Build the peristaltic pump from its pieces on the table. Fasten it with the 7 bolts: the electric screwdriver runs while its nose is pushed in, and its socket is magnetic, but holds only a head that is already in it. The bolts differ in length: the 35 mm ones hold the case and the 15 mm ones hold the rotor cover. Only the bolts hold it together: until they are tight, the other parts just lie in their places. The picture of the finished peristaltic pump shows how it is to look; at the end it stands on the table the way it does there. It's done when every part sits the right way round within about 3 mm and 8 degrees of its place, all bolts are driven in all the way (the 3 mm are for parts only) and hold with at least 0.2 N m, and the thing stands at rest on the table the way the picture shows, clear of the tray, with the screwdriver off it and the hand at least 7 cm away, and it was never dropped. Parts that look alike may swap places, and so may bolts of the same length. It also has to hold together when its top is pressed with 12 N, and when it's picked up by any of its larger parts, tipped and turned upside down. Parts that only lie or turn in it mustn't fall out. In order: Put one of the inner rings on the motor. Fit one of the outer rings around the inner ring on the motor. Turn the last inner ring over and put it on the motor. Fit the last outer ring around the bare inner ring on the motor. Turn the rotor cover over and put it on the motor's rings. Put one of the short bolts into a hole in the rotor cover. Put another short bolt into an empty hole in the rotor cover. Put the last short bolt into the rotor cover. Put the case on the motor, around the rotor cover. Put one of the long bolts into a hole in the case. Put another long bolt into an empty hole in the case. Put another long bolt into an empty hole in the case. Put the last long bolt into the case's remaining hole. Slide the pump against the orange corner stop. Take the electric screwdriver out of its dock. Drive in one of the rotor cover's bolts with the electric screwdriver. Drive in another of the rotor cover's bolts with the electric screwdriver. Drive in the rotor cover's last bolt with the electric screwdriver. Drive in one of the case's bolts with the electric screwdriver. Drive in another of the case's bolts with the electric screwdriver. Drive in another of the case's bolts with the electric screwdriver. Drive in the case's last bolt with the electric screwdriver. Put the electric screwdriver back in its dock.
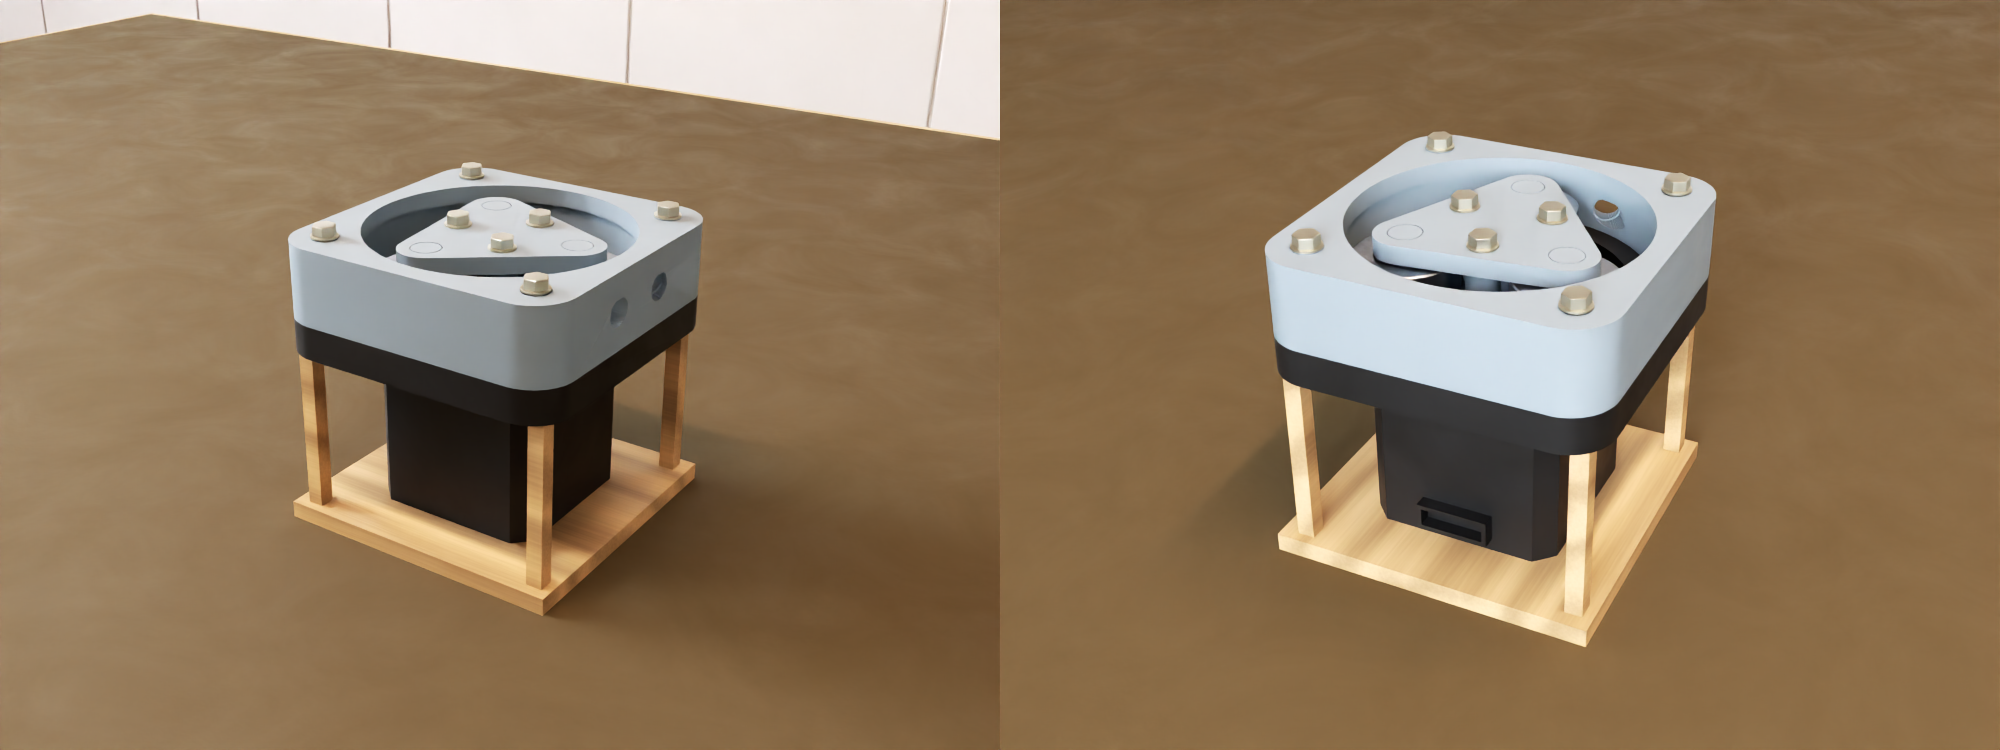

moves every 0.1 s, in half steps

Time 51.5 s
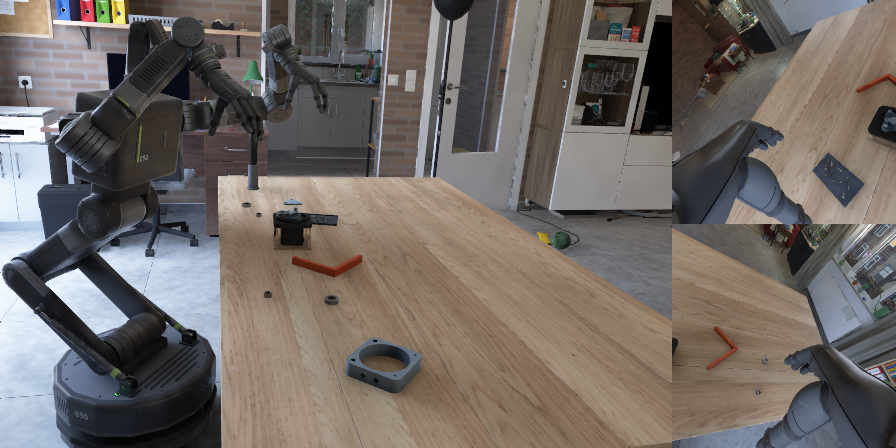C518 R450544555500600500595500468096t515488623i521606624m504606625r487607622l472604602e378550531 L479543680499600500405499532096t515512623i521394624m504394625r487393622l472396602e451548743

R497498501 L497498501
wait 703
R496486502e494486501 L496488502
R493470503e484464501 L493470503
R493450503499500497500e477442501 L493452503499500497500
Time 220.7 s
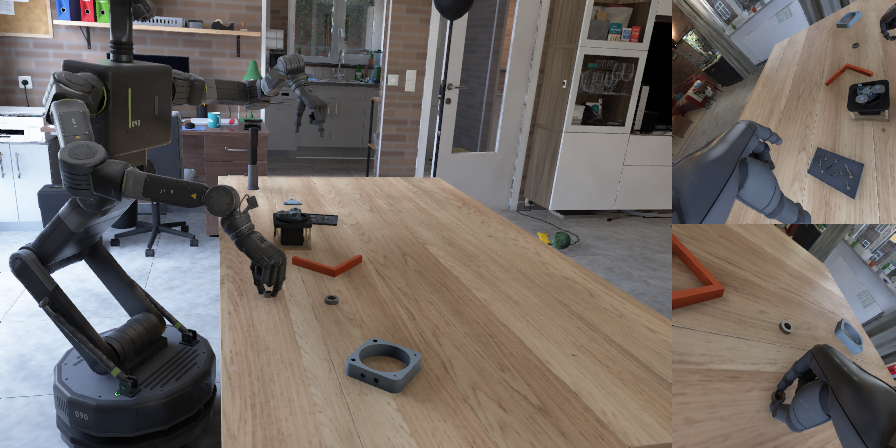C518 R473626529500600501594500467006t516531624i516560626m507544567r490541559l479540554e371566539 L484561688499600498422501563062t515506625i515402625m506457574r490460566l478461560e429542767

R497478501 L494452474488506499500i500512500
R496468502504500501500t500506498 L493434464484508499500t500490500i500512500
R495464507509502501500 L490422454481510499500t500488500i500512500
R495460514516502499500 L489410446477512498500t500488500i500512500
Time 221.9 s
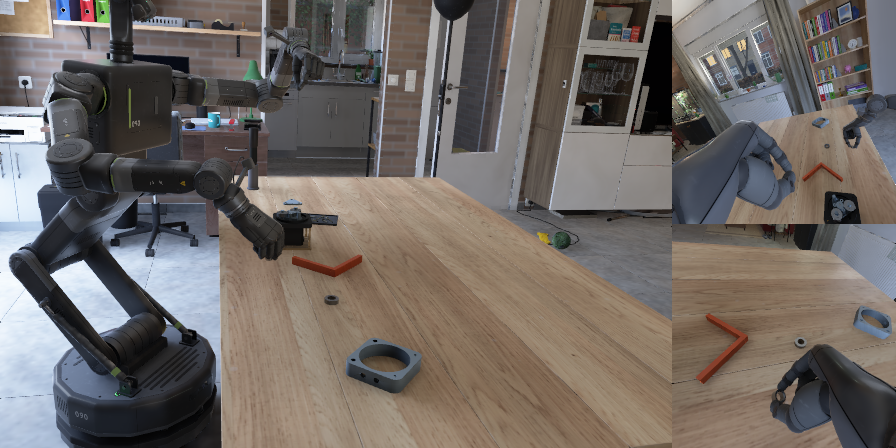C518 R471609543505588548592515463006t515531624i516560626m507544567r490541559l479540554e367565537 L479525650492586449443538572000t517462620i518450620m506457571r490460563l479461558e443542748

R493478534538506497500 L491530418462518498500r500500502
R493478534537506499500 L490548423465518498500r500500502
R493478534537506499500 L490562423467518499500m500500501r500500501
R494480537537506499500e492512502 L490576430470516498500t500501500
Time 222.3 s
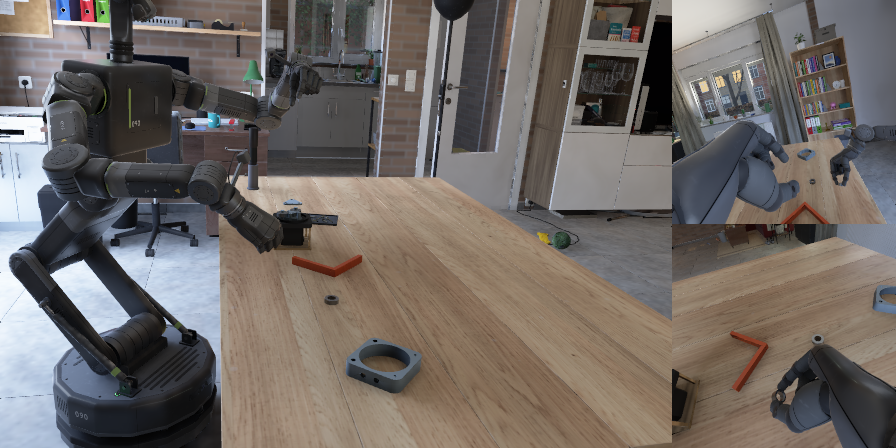C518 R470605551509572569590523464006t515531624i516560626m507544567r490541559l479540554e365568537 L477534632484570431452556568015t515474625i515432626m506457574r490460566l478461559e444557740

R494480537538506497500 L488584436471514499500
R492482536540506498500 L489590442474512499500
R491480538540506498500 L492594445477512498500
R491482538537506499500 L494594449480510498500
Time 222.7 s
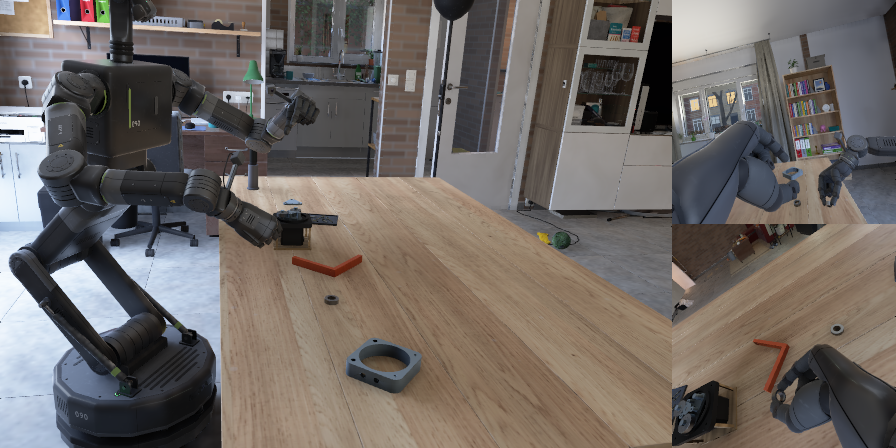C518 R469601559513550586589531468006t515531624i516560626m507544567r490541559l479540554e362572538 L474552619477556421458568560015t515474625i515432626m506457574r490460566l478461559e439576730

R491482538537506499500 L491598450480510498500
R493482539538506497500 L489592453481510499500
R494480540538506497500 L489584453484508499500e461556434
R495480538538506497500 L489566456488506499500
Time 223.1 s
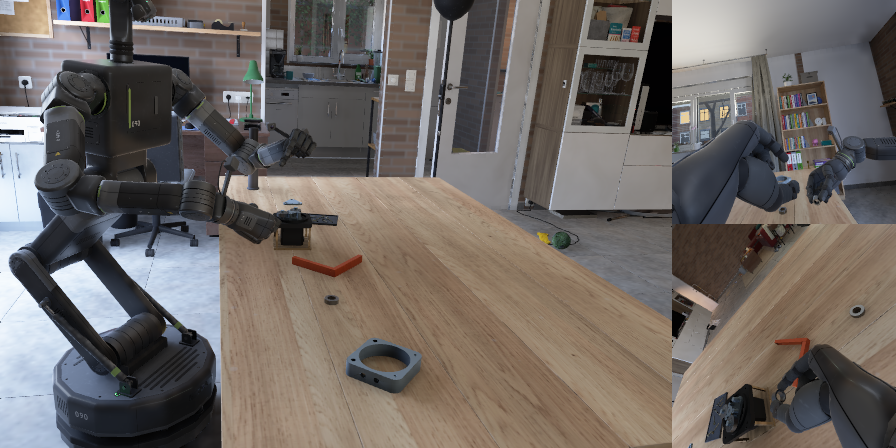C518 R468597567518525595589538473006t515531624i516560626m507544567r490541559l479540554e359577540 L472571608472545415462576553015t515474625i515432626m506457574r490460566l478461559e429592717

R495478538537506499500 L486550456491504499500
R494480540539506500500t501505499 L487538459
R493478541538506497500i501494498 L490524466498502499500
R493480541538506497500 L492512477
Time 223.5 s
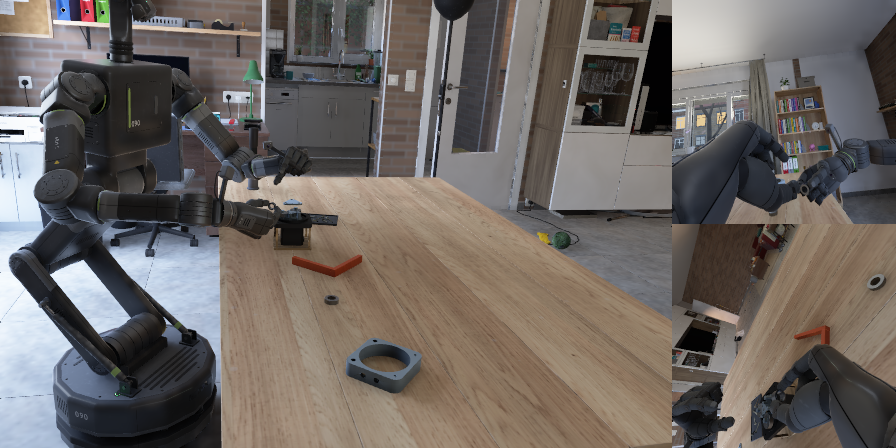C518 R468592575523498597588543480006t515531624i516560626m507544567r490541559l479540554e356584544 L470579599470542414464578551015t515474625i515432626m506457574r490460566l478461559e425596707

R495480543538506497500t501506499e485532521 L493506485
R494482540537506499500 L497502493
R492482540536506498500 L498498499
R493484534530506499500i500495498
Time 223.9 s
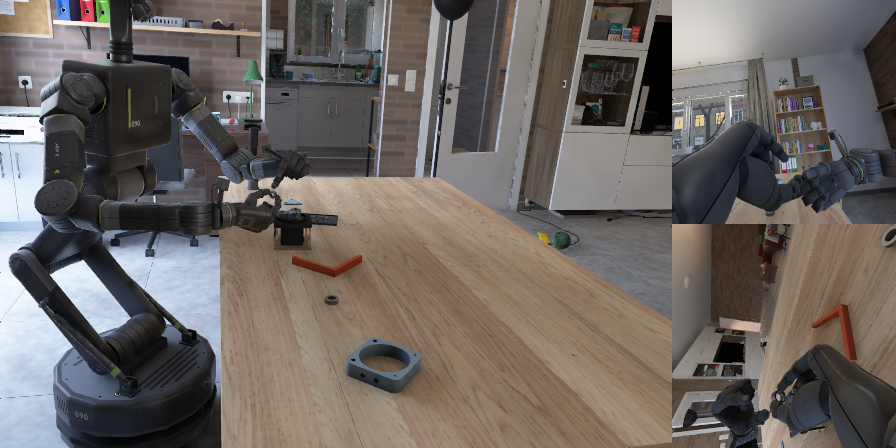C518 R467588582526475593588545487006t516531624i516560626m507544567r490541559l479540554e353591549 L469581597470542414464578551015t515474625i515432626m506457574r490460566l478461559e425596705

R497486529526504498500
R497490522520504499500
R496494517513502499500
hold
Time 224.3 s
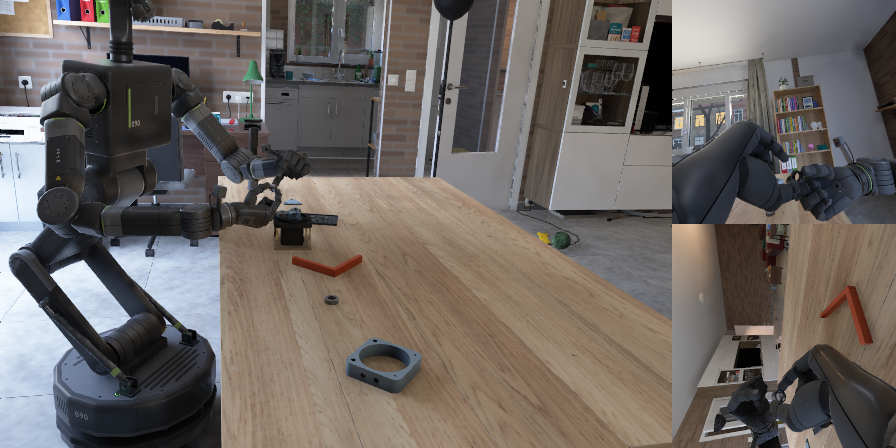C518 R467585587529458586589546492006t516531624i516560625m507544567r490541559l479540554e352596553 L469580597470542414464578551015t515474625i515432626m506457574r490460566l478461559e425596705

R499496504503500499500
hold
hold
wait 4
Ri501495499
